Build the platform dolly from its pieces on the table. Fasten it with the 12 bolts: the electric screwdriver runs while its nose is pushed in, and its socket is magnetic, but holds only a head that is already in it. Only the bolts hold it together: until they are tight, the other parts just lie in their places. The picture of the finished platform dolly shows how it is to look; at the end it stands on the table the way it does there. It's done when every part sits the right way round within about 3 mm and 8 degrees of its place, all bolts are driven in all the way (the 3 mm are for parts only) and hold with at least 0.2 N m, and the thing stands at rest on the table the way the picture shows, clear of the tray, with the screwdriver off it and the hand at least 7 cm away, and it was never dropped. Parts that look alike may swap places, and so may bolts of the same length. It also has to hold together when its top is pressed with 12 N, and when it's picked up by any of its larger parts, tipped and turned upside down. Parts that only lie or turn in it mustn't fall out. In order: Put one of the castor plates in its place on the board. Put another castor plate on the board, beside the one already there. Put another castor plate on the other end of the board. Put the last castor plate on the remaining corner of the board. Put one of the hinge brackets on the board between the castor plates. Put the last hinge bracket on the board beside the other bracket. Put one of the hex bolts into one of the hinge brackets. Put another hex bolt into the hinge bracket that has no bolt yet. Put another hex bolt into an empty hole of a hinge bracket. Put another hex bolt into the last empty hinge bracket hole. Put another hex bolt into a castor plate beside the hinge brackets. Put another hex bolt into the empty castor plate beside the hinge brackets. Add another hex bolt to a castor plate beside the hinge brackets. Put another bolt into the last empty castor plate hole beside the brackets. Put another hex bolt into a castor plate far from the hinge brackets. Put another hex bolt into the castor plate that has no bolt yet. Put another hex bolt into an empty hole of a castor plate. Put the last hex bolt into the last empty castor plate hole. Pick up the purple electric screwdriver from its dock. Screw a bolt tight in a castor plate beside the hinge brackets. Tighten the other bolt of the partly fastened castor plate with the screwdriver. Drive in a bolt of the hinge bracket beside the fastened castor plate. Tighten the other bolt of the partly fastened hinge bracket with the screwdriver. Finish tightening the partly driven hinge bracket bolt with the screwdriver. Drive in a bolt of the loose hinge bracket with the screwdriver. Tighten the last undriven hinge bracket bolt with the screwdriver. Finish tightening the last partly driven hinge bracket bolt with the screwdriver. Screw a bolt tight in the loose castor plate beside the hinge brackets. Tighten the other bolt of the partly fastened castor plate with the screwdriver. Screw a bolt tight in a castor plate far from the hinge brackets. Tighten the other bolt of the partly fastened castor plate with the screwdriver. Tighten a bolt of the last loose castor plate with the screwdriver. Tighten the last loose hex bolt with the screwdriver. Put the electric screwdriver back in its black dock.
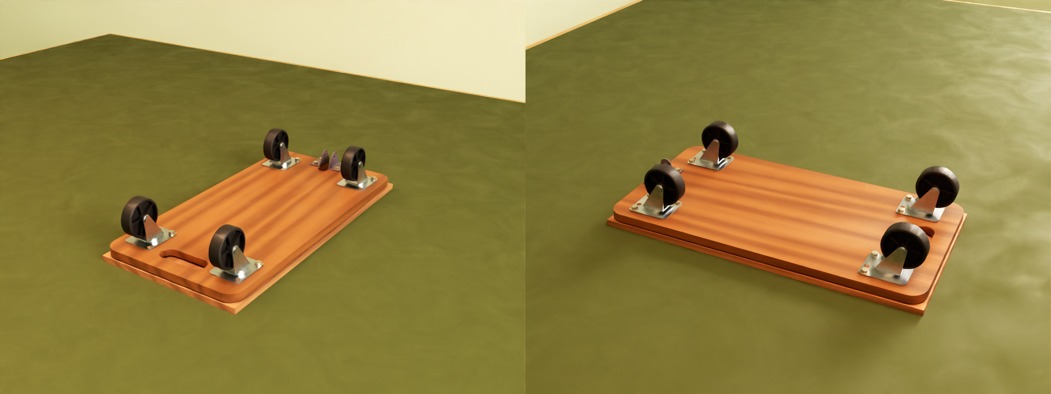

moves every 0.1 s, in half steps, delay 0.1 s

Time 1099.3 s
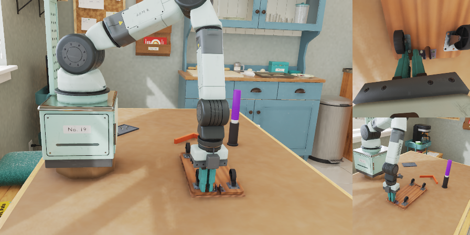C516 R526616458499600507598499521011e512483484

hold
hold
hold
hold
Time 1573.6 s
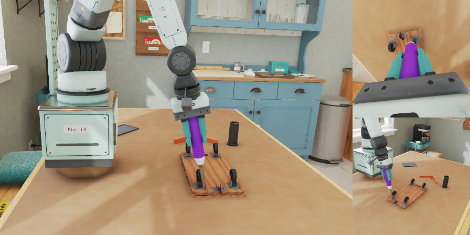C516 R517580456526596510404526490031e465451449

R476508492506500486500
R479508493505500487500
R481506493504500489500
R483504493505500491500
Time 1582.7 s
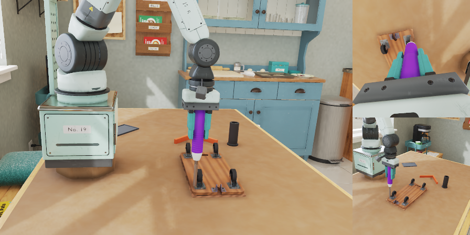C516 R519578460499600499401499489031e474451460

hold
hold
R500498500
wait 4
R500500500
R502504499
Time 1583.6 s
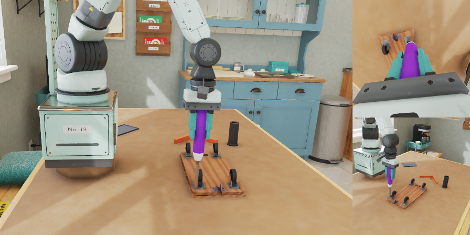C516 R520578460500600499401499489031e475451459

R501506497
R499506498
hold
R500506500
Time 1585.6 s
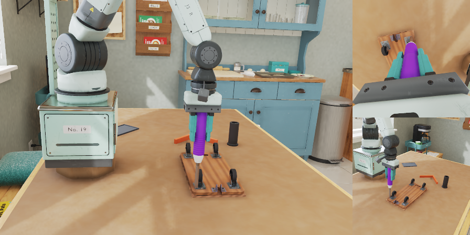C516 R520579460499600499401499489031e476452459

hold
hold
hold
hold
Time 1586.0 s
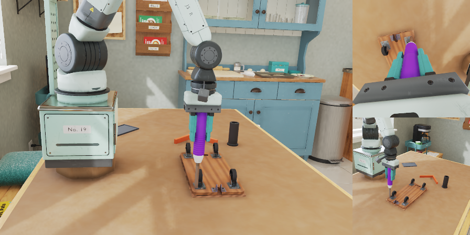C516 R520579460499600499401499489031e476452459

hold
hold
R500506500
hold
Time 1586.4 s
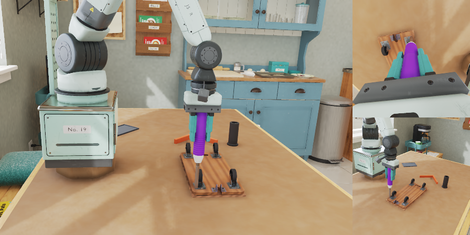C516 R520579460499600499401499489031e476452459

hold
hold
hold
hold
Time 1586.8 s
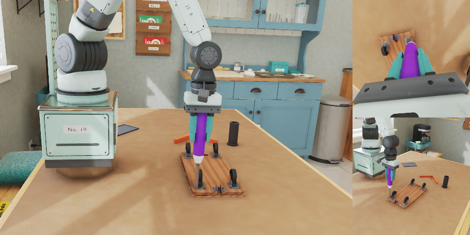C516 R520579460499600499401499489031e476452459

R500506500
hold
hold
hold
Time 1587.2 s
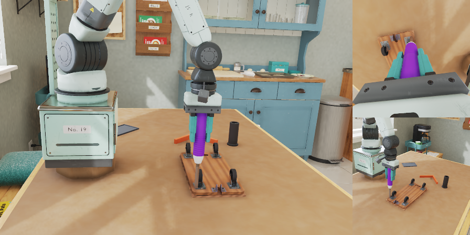C516 R520580460499600499401499489031e476452459

hold
hold
hold
R500506500
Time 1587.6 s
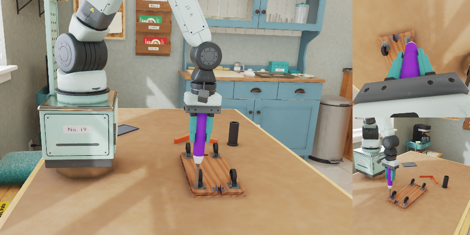C516 R520580460499600499401499489031e476452459

hold
hold
hold
hold
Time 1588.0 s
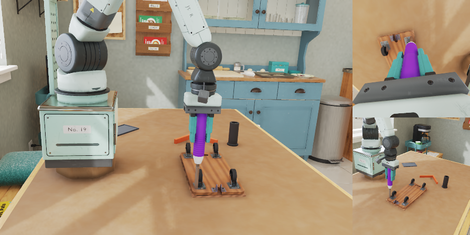C516 R520580460499600499401499488031e476452459

hold
hold
hold
hold
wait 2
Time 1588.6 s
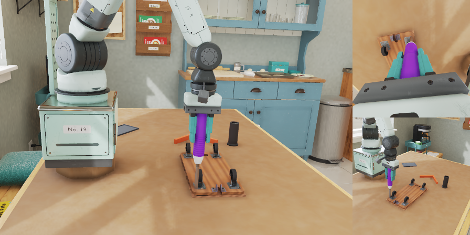C516 R520580460499600499401499489031e476452459

hold
hold
hold
hold
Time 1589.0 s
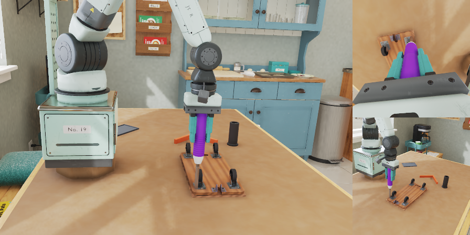C516 R520580460499600499401499489031e476452459

hold
hold
hold
hold
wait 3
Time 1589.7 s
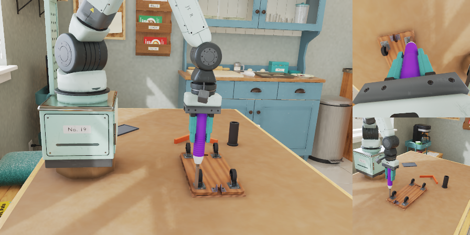C516 R520580460499600499401499489031e476452459

R502504499501500502500
R514502498503500510500
R527500496502500519500
R531502494503502521500
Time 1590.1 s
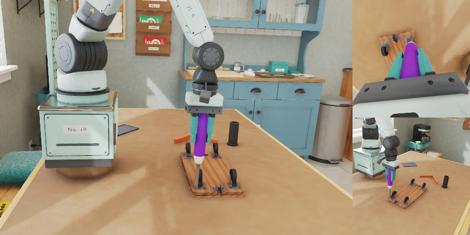C516 R523579459491600500401491489031e479455457

R527506496503500521500
R525506497502500519500
R523506498502500519500
R523506498504500518500
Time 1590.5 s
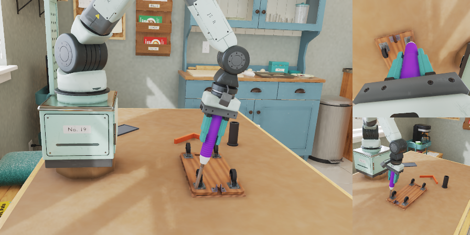C516 R528580458478597502403478489031e487463454

R523508498502500519500
R521508497503500516500
R521506497502500514500
R518504496502500514500
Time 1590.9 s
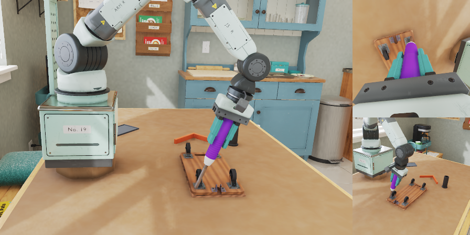C516 R532581458464593505407465488031e495471453

R518502496502500513500
R513496498502500508500
R509494500501500506500
hold
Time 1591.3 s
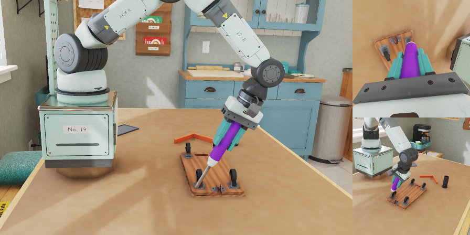C516 R535581457457590506410458488031e498476453

hold
hold
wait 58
R491494504501500497500
R475486512498500492500
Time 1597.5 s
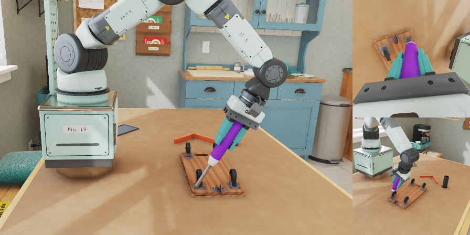C516 R536581457456590506410457488031e498476453

R459478526497500484500
R447472543497500475500
R443470552495500471500
R443472556495500471500
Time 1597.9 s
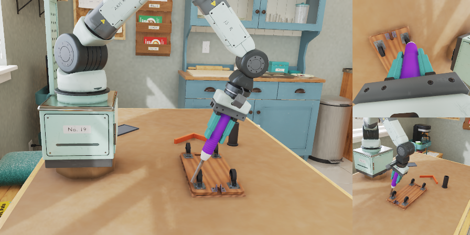C516 R525577465472596503404473489031e486460458

R446474564496500473500
R453478569497500475500
R459482575497500479500
R463484580497500484500
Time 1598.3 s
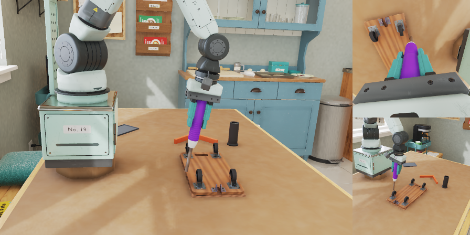C516 R515572480492600500401492489031e474447469

R470486581498500487500
R480486583500500491500
R489488587500500496500
R497490590499500498500
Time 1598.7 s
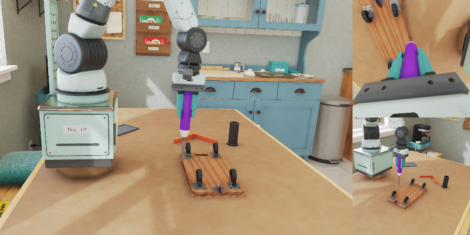C516 R510570495499600499401498489031e470443481

R504496587499500498500
R514504589
R518508569
R517508545
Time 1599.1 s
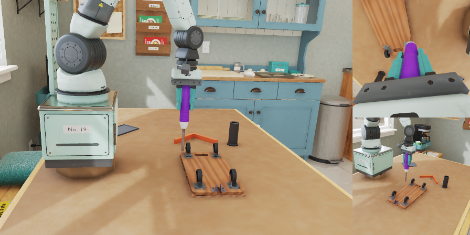C516 R512570514500600498401499489031e475444489

R512506521
R508504507
hold
hold
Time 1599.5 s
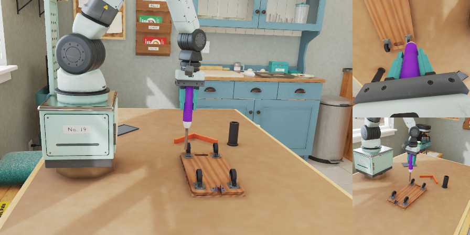C516 R514572518500600498401499490031e477446491

hold
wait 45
R497506499
R496514500
R496518500
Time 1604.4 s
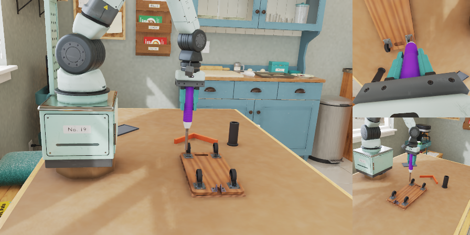C516 R513573518500600498401500489031e478446491

R498516501
R500514500
R502510499
R502506499
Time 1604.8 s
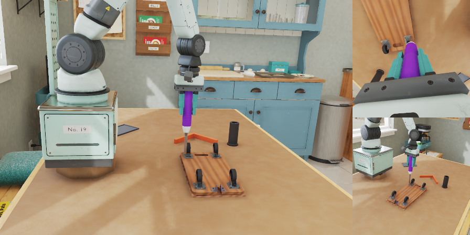C516 R513576518500600498401499489031e481448492

R502502499
hold
R500500500
hold
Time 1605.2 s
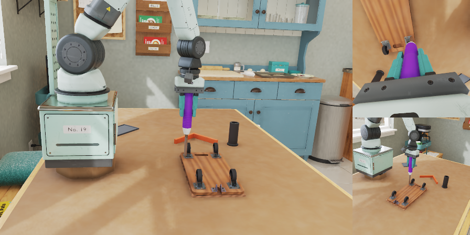C516 R513577518500600498401500490031e481448492

hold
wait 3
R501500502
R501504502
R500506500
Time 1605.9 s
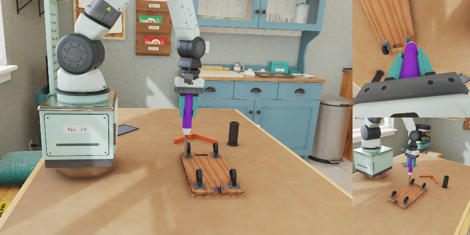C516 R514578518500600498401500489031e482449493

R500506500
hold
R500502500
R500504500
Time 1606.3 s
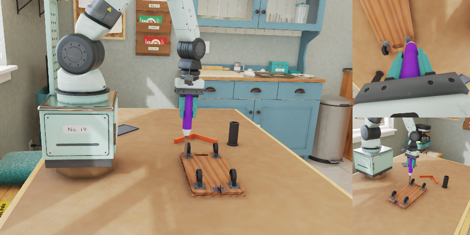C516 R514579518500600498401499489031e482449493

hold
R500504500
R500504500
hold
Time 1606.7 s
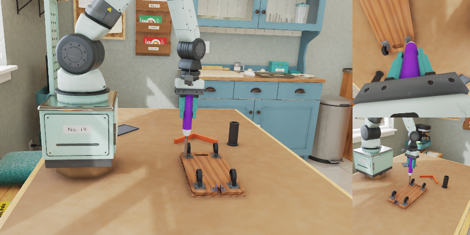C516 R514579518500600498401499489031e482449493

R500504500
hold
R500506500
hold
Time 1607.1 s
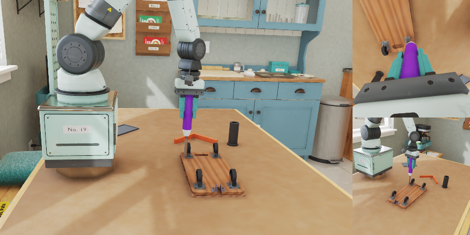C516 R514579518499600498401499489031e483449493

R500504500
hold
hold
hold
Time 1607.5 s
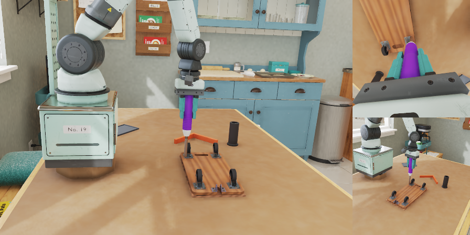C516 R514579518499600498401499489031e483449493

hold
hold
hold
hold
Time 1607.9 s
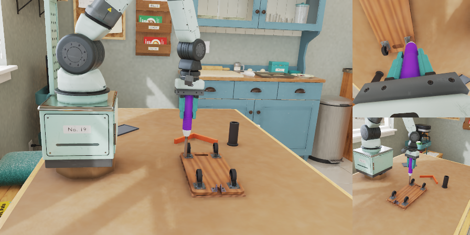C516 R514579518499600498401499489031e483449493

hold
hold
R500504500
hold
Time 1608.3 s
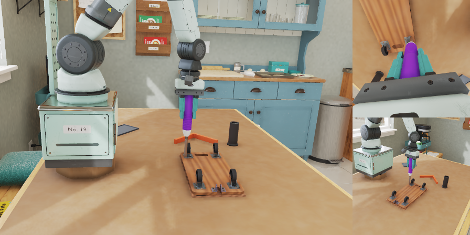C516 R514579518499600498401499489031e483449493

R500506500
hold
R500504500
hold
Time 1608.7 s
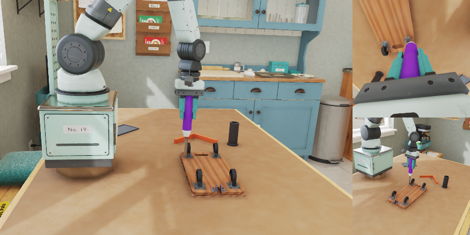C516 R514579518499600498401499489031e483450493

hold
hold
R500506500
hold
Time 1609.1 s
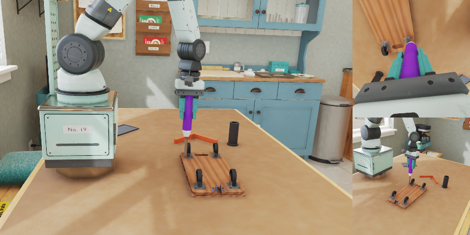C516 R514580518499600498401499489031e483450493

R500504500
hold
hold
hold
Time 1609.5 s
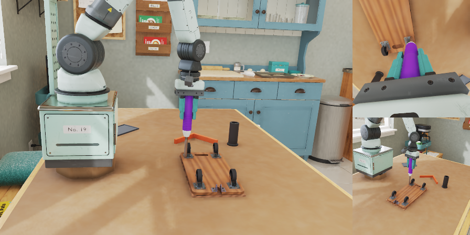C516 R514580518499600498401499489031e483450493

R500506500
hold
hold
hold
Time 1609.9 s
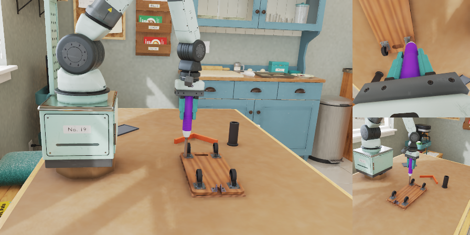C516 R514580518499600498401499489031e483450493

hold
hold
Re500500509
hold
